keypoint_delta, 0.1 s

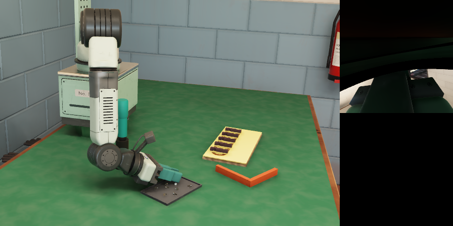R 35 530 1077, 83 40 37, -41 0 91, 14. Camera 552, 1 31 95, 100 -4 0

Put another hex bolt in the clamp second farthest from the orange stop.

R500500500497500506503500494
